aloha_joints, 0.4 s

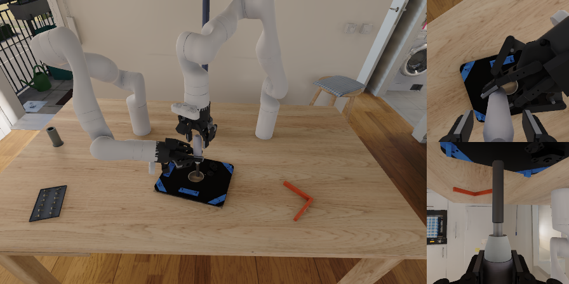R joints -13 53 -23 107 -68 64 -28, 449 -14 196, -17 96 -24, -98 -17 0, 29. L joints 50 31 16 73 -8 78 -4, 450 -9 270, -1 0 -100, -50 -87 0, 58. Camera 1072 28 783, -77 2 -64, 0 100 4
[0.872, 0.537, 0.279, 1.268, -0.148, 1.369, -0.073, 0.68, -0.223, 0.920, -0.406, 1.872, -1.194, 1.122, -0.486, 0.34]

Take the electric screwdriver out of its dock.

[0.873, 0.544, 0.274, 1.308, -0.149, 1.320, -0.071, 0.68, -0.223, 0.919, -0.406, 1.872, -1.194, 1.123, -0.486, 0.00]
